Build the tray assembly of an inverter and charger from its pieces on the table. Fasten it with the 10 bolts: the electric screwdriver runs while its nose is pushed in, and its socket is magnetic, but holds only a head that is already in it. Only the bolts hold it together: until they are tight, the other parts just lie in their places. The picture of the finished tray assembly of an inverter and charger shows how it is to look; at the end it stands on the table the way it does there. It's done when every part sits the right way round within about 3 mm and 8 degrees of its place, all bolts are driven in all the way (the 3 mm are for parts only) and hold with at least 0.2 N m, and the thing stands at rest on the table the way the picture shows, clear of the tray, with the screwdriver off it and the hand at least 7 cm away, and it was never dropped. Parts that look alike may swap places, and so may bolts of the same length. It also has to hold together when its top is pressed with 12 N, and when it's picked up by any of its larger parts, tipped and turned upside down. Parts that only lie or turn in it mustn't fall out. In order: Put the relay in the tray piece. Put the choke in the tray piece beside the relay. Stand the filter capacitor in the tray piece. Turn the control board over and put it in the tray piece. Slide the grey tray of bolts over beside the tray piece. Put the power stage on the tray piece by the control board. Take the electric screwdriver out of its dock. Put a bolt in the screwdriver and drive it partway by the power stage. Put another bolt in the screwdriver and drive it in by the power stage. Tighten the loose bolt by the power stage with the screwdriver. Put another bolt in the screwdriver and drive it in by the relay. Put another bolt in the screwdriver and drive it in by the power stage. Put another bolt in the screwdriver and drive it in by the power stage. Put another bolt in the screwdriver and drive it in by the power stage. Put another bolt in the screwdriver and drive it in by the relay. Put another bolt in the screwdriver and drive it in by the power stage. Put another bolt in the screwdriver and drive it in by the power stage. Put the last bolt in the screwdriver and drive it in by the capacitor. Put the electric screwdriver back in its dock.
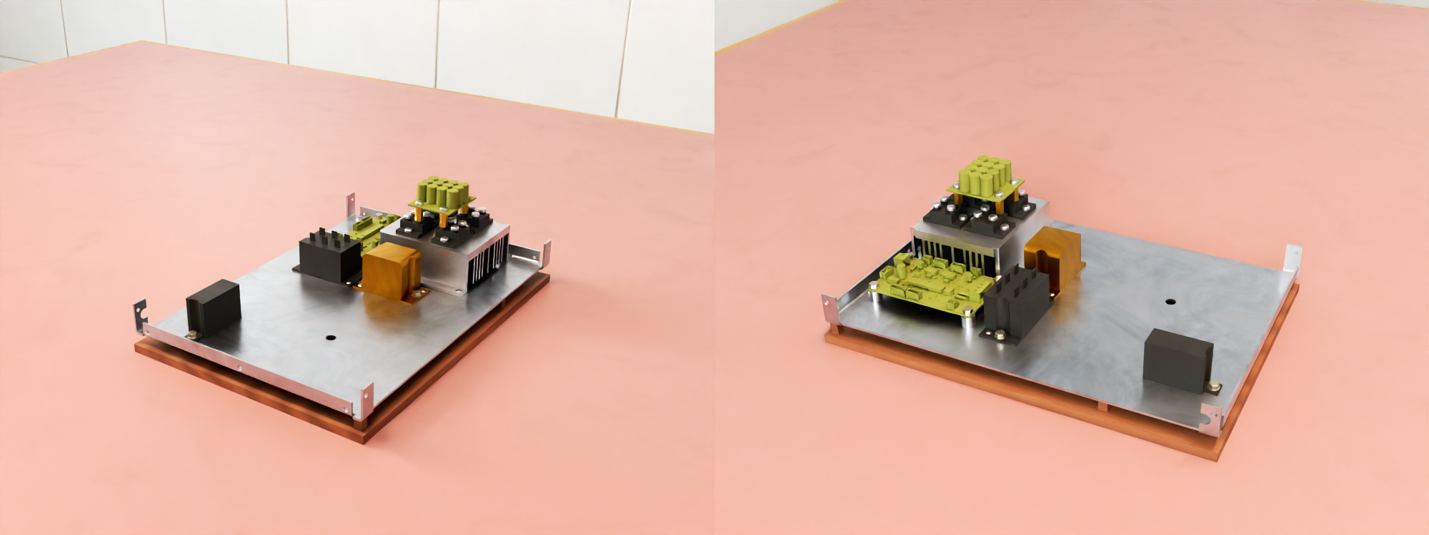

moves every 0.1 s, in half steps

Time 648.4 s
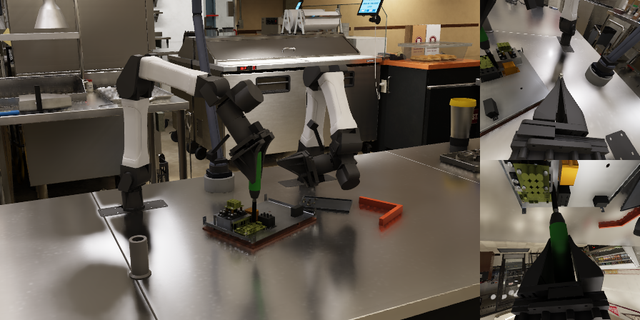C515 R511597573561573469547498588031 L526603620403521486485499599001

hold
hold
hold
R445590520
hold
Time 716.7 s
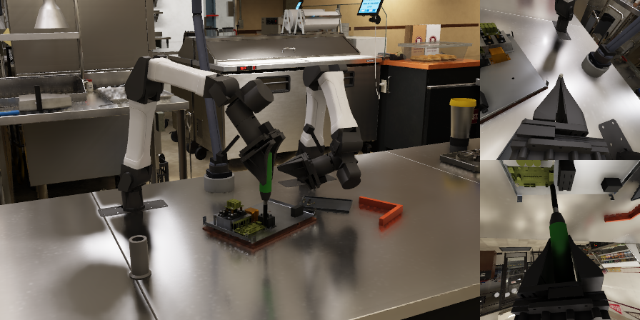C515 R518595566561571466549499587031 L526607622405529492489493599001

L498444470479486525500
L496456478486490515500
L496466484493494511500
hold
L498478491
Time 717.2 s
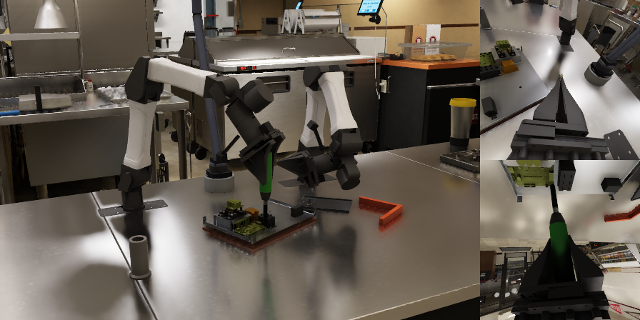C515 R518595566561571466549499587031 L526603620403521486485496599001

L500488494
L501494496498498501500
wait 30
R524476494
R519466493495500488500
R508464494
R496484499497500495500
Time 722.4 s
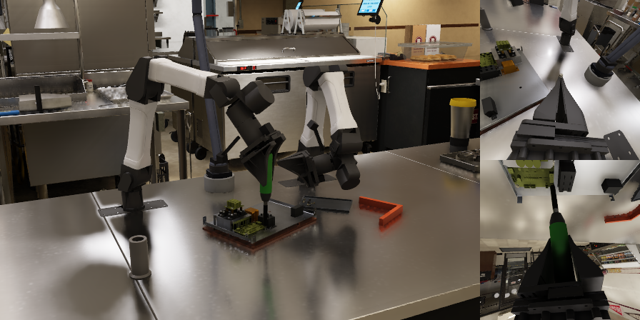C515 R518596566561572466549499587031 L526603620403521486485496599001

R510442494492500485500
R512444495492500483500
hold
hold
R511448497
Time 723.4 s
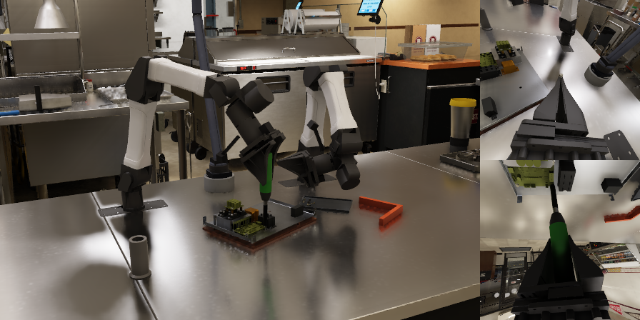C515 R518595566561571466549499587031 L526603620403521486485496599001

hold
hold
hold
hold
hold
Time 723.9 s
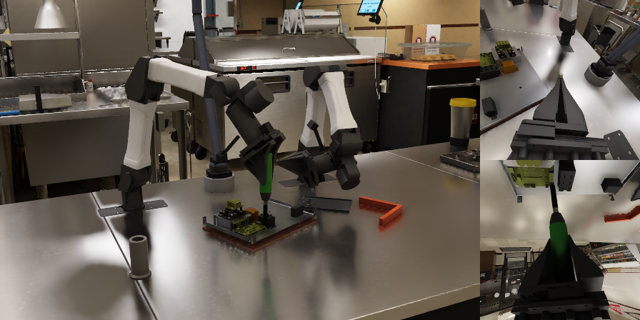C515 R518595566561571466549499587031 L526603620403521486485496599001

hold
hold
hold
hold
hold
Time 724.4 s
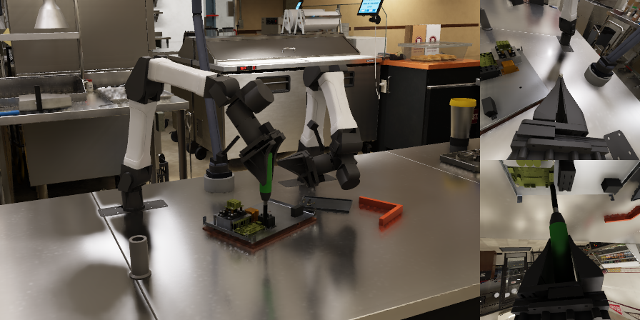C515 R518595566561571466549499587031 L526603620403521486485496599001

hold
hold
hold
hold
hold
hold
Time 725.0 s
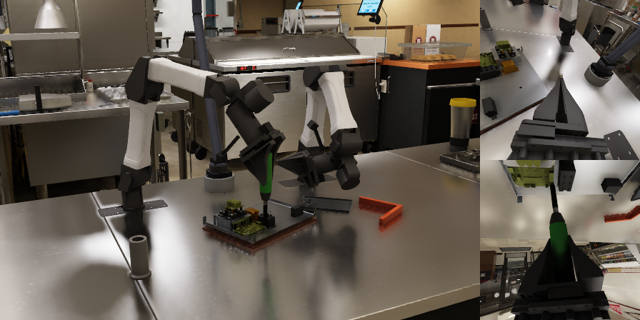C515 R518595566561571466549499587031 L526603620403521486485496599001

hold
hold
hold
hold
hold
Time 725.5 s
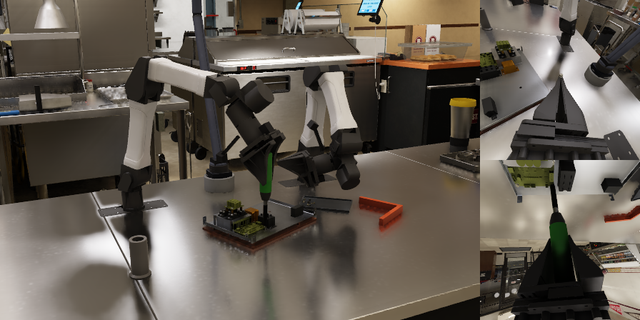C515 R518595566561571466549499587031 L526603620403521486485496599001

R509458498495500488500
R497490503499500498500
R487522509504500507500
R475554514509500519500
R466578520515500529500
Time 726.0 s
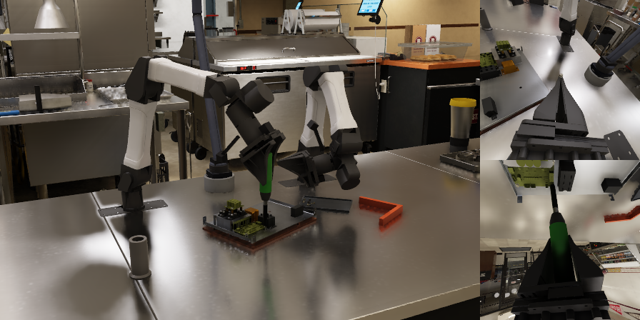C515 R518596566561572467549499587031 L526603620403521486485496599001

R454594523517500536500
R445604527520500541500
R445604527
R445602527520500541500
hold
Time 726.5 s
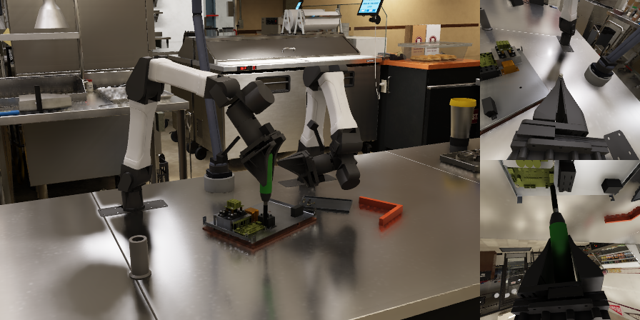C515 R518597567561572467549498587031 L526603620403521486485496599001

hold
hold
R445598527518500540500
hold
R446598525
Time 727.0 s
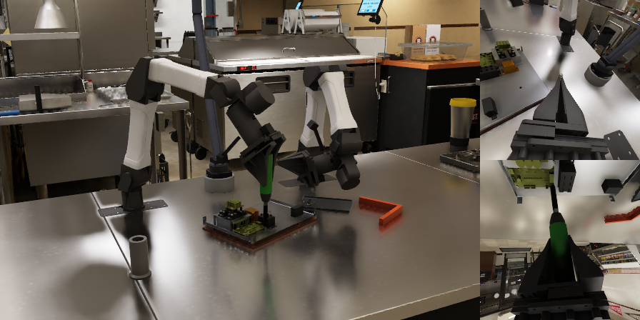C515 R518597567561573467549498587031 L526603620403521486485496599001

hold
hold
hold
R448596525
hold
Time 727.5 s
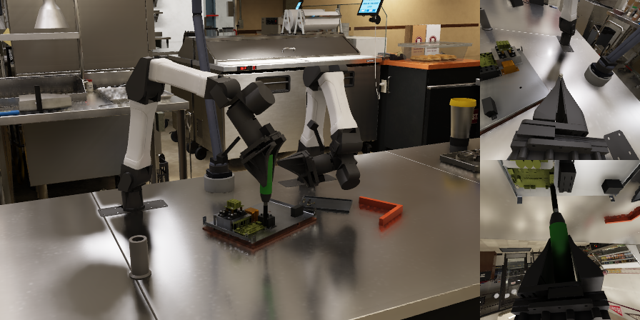C515 R518597566560573467549498587031 L526603620403521486485496599001

hold
hold
hold
hold
R448594523
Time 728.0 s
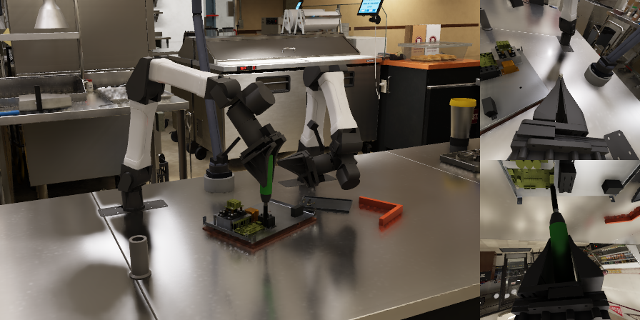C515 R518598566560573467549498587031 L526603620403521486485496599001

hold
hold
hold
hold
R450592524
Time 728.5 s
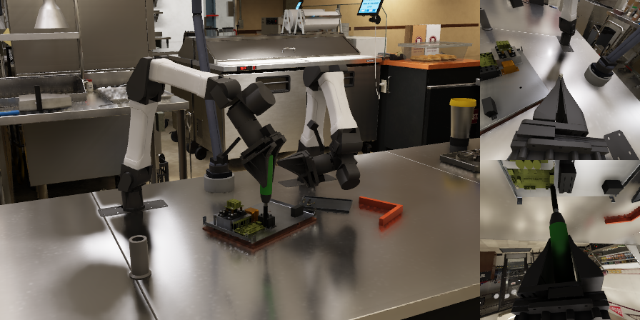C515 R518598566560573467549498587031 L526603620403521486485496599001

hold
hold
hold
hold
hold
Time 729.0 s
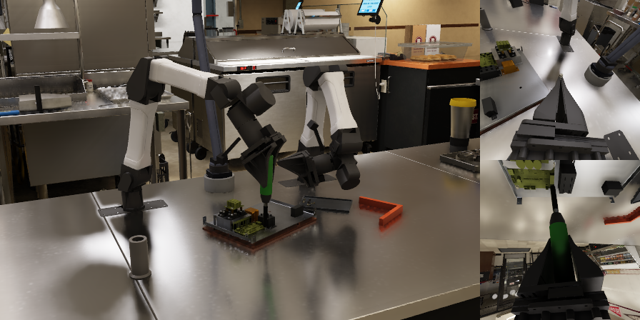C515 R518598567560573468548499588031 L526603620403521486485496599001

hold
hold
hold
hold
hold
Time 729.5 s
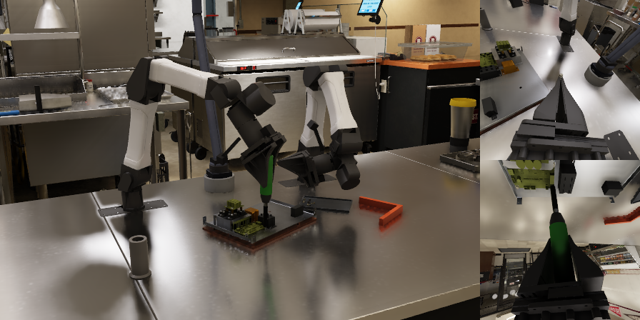C515 R518598567560573468548499588031 L526603620403521486485496599001

hold
hold
hold
hold
hold
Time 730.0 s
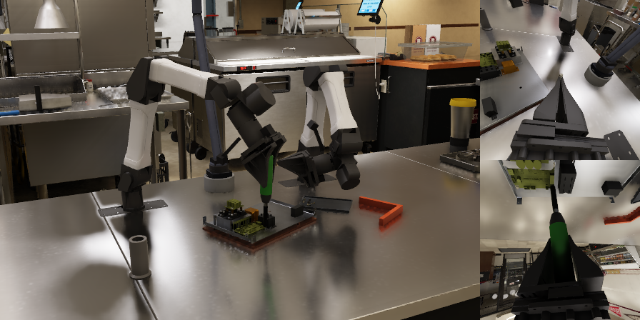C515 R518598567560573468548499588031 L526603620403521486485496599001

hold
R458566518513502528500
R476522512505500512500
R492480506497500495500
R506444500493500481500
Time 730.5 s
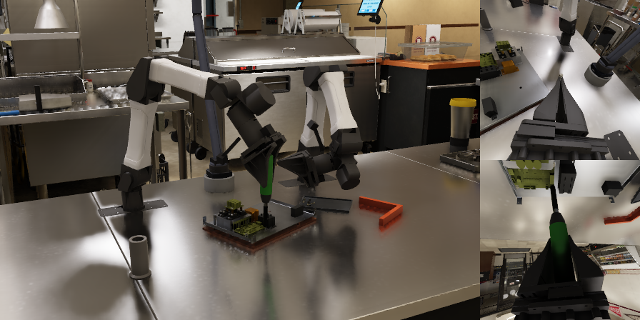C515 R518597566561572467548499588031 L526603620403521486485496599001

R516420496488500474500
R520406495486500467500
R517402498484500467500
R510406501486500469500
R504416507490498475500
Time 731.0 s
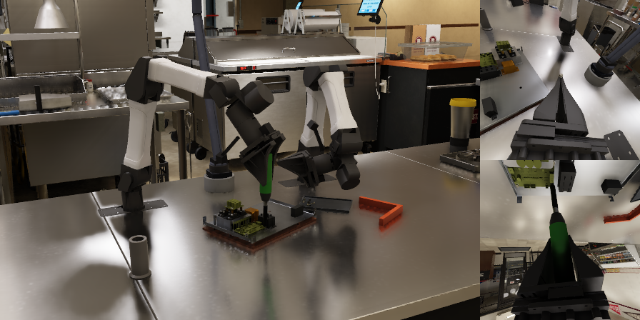C515 R518595566562571466548500588031 L526603620403521486485496599001

R501436513496496484500
R502446521498492491500
R504434532498490491500
R512408549495486488500
R524382565490480483500
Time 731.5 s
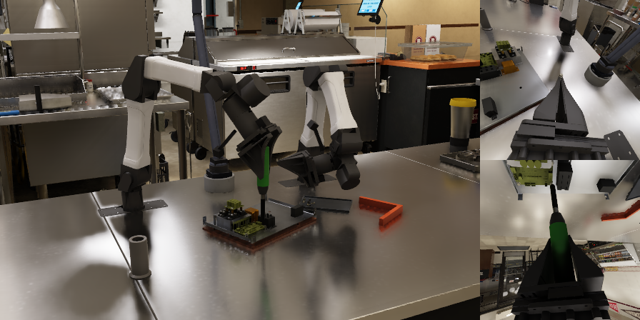C515 R517591569563571467547499588031 L526603620403521486485496599001

R533364586487476478500
R531358608486470475500
R520360626486466474500
R509362635488464474500
R499366634490464475500
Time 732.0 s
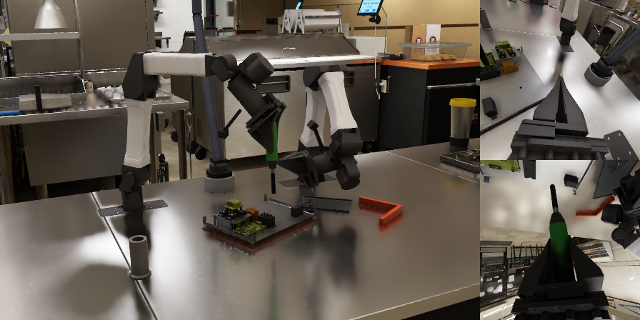C515 R524577589572566477530500595031 L526603620403521486485496599001

R493366631490464475500
R490366630493464471500
R486366629496466470500
R488376621498470468500
R493392608501474465500
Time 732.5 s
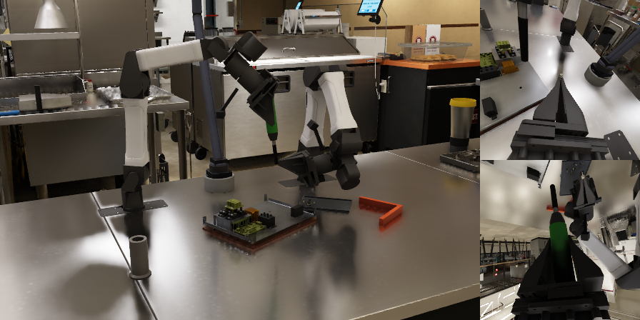C515 R525564614580560493508500600031 L526603620403521486485496599001

R498416584503482468500
R499438558505488472500
R503452536
R507460519
R509460511
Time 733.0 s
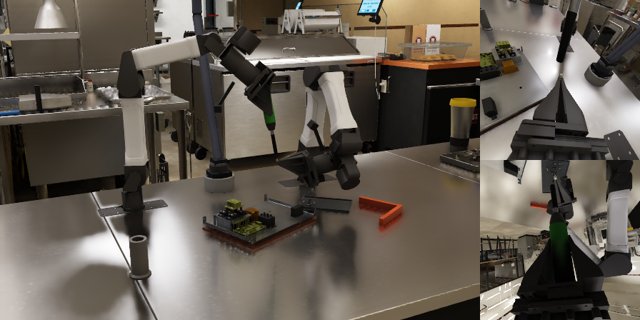C515 R523561625582557502498500600031 L526603620403521486485496599001

R510454509504502478500
hold
hold
R511446505
hold
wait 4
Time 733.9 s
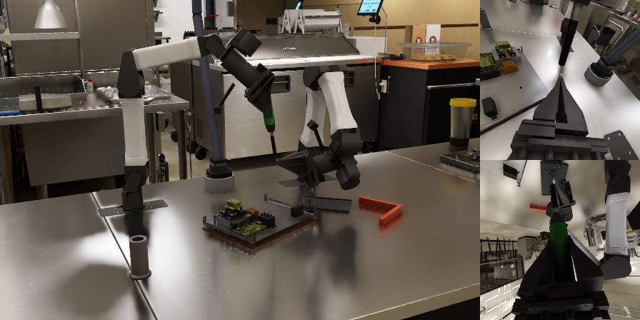C515 R523562626582557502498499600031 L526603620403521486485496599001

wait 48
R514446504
R515448504503502474500
R515452506
R515456506
R512460508
R511458507
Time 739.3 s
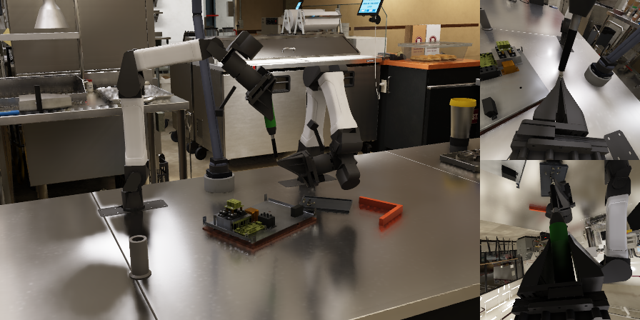C515 R524564627582558502497499600031 L526603620403521486485497599001

R511452507
R509448506503504474500
R509446506
R509444505
R510446503
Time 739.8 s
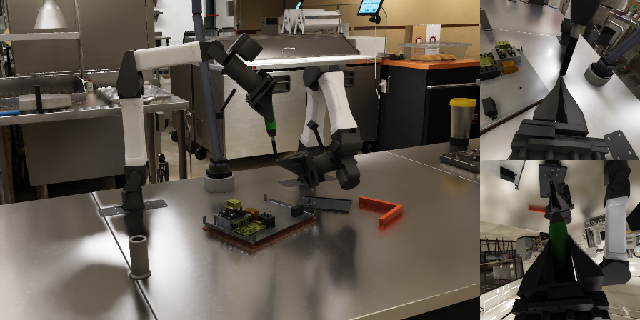C515 R524566628582557503497499600031 L526603620403521486485497599001

R510446501
R513448499
R513450499
R513452499
R515454498
R515456498
R515456498504502478500
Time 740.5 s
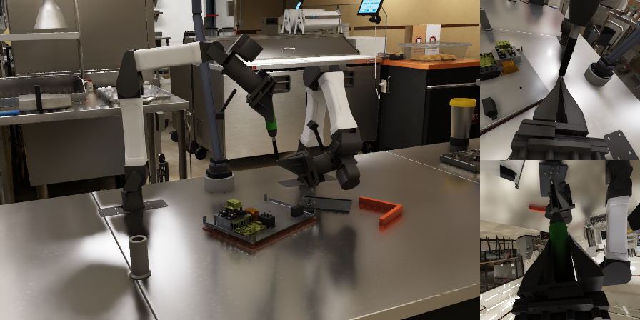C515 R524566627583556502498500600031 L526603620403521486485497599001

hold
R516458500
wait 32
R515464500505502483500 L501492496
R507492504506500502500 L500482492495496505500
R501520504507498521500 L501470488492494506500
R509524505505498526500 L502468486
R518520503505498528500
R523514500506500524500 L502468486
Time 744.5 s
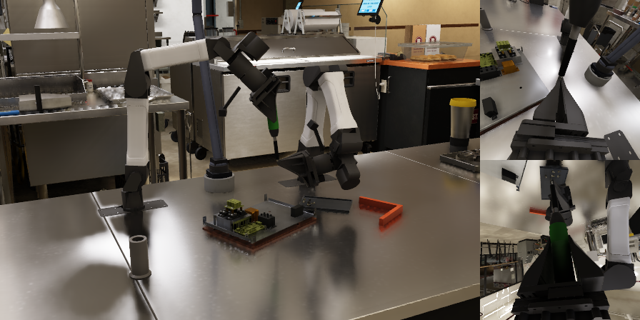C515 R527566627578562503498498600031 L526603620403521486485497599001

R523512498 L502466486
R516524500504500516500 L503458482491492510500
R510540501502498515500 L504448478492488512500
R506560502499498520500 L503438474491486516500
R503578503499498525500 L504430470492482521500
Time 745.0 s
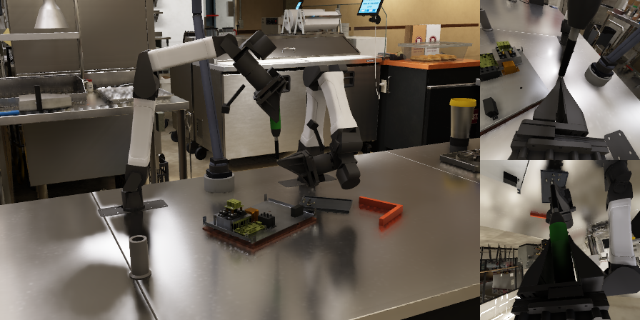C515 R528567627575566503498497600031 L526602620403521486485497599001

R503580503499498527500 L505428468
R503572503499498525500 L506434471
R508542502501500513500 L503458480500486516500
R514508502499500502500 L503482490505492512500
R516486500502500494500 L501492496508494510500
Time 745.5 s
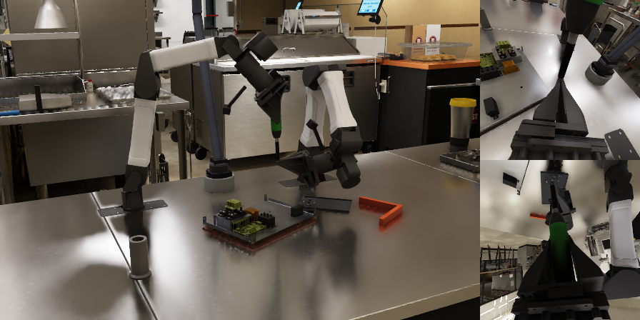C515 R529568627575566503497498600031 L526603620404523487486498599001

R519474499501500490500 L500498500508496508500
R519476499
R518476501 L499496502
hold
hold
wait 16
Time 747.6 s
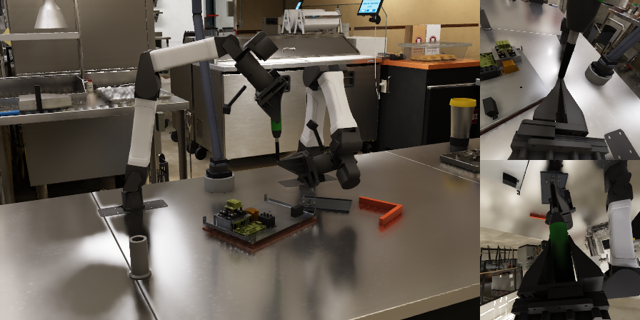C515 R529567627575566503497498600031 L526603620403522486485497599001

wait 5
L498496501508496508514
L498496501508496508508
hold
L500496500
R515472500 L502498501505498504500
R504466499 L505508505505504497500
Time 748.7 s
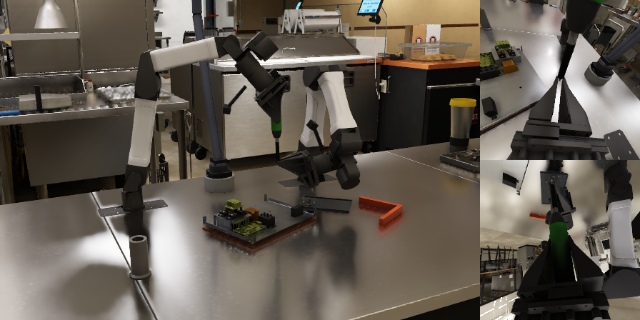C515 R529568627575567503497498600031 L526603620403522486485497599009

R495454496501500488500 L508522510503510488500
R484432489502500484500 L512544518504518476500
R471414476501502480500 L516566525505528460500
R457410451500506477500 L518582532506538439500
R446406425499514473500 L521594537509546420500
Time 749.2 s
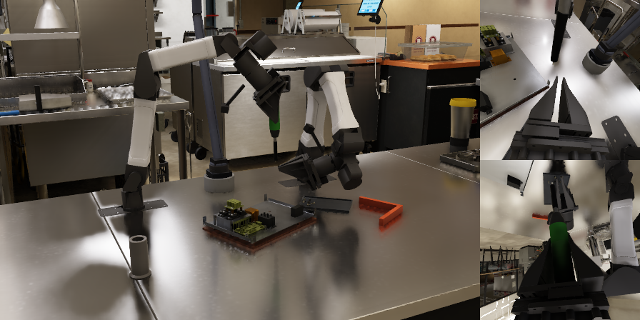C515 R527565624575566501500498600031 L527609623407536497495496600009

R439400403499518465500 L535604530508548401500
R433412388498524462500 L554604517504544385500
R433440382497526466500 L578596494495534372500
R437464381495528472500 L600584469489522366500
R439484382494530476500 L615562444479508366500
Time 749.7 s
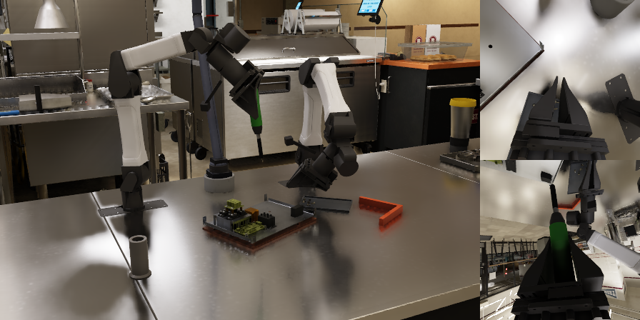C515 R511560601579560485520498598031 L534624626445582517516491598009

R434496383493530479500 L619538422469498371500
R430502386491530479500 L610510408460490388500
R425506388491532481500 L595496410459486406500
R423512396490532483500 L570504432467486431500
R427520403492530485500 L548520461480488451500
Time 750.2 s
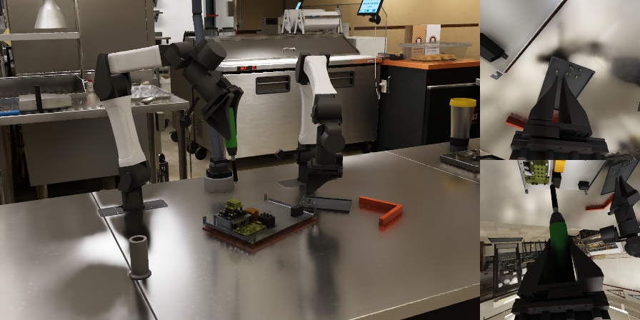C515 R493570580570562466544499590031 L547627616496600501513499599009

R434532414493530488500 L529536485492490469500
R446542425494528490500 L514546502501492480500
R463542438494526490500 L508542508505494489500
R480534451494524490500 L505532504
R502520471491516487500
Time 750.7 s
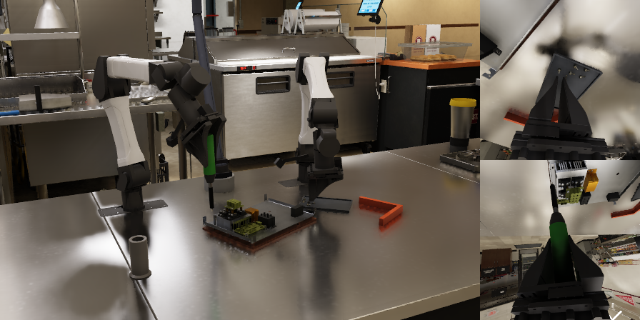C515 R481586570559569458560499580031 L549632616504600501511499599009

R516506486490510485500
R523498492488506482500
R522490494488504482500
R522480494
R521472491
